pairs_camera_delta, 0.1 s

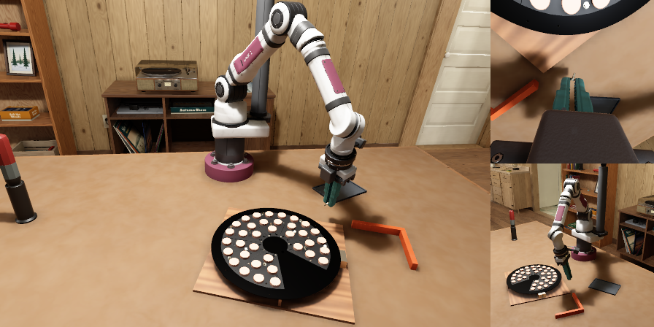R 224 97 818, 3 74 67, -58 -53 61, 6. Camera 520, 4 -89 -46

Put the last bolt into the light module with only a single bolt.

position x=-22 y=+18 z=-43 rotation rx=+4.2 ry=+11.5 rz=-2.3 grip=-6
